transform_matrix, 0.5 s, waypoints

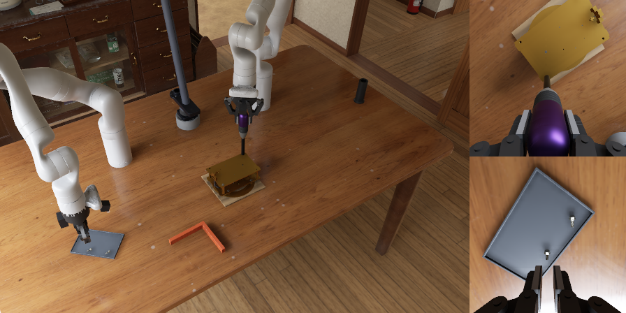R 409 -567 84, 0 0 -100, 99 -11 0, 12. L 349 51 242, 0 -1 -100, -59 -81 1, 34. Camera 1343 -610 1194, -61 39 -69, 53 85 0
right matrix: 0.111 0.994 -0.002 0.409 0.994 -0.111 -0.001 -0.567 -0.001 -0.002 -1.000 0.084; gripper: 0.012
left matrix: 0.811 -0.585 -0.004 0.349 -0.585 -0.811 -0.009 0.051 0.002 0.009 -1.000 0.242; gripper: 0.034

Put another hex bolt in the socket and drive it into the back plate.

right matrix: 0.116 0.993 0.000 0.409 0.993 -0.116 -0.001 -0.566 -0.001 0.000 -1.000 0.073
left matrix: 0.811 -0.584 -0.007 0.348 -0.584 -0.811 -0.014 0.052 0.002 0.016 -1.000 0.235; gripper: 0.000
